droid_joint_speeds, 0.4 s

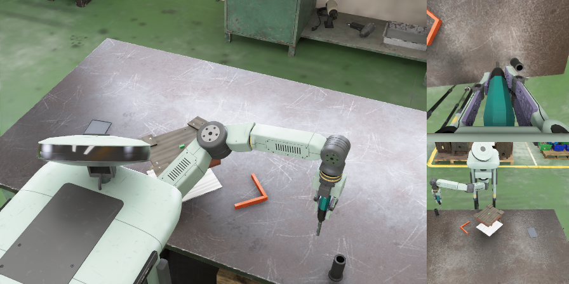R joints 18 115 86 73 66 100 -87, 531 -491 261, -1 -1 -100, -11 -99 1, 27. Torso joints 615. Base. Camera -470 -560 1448, 67 29 -69, 39 -92 -1

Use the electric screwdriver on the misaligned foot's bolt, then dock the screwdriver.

[0.56, -0.10, 0.13, -0.54, 0.14, 0.05, 0.52, 1.00, 0.000, 0.000, 0.000, 0.000]
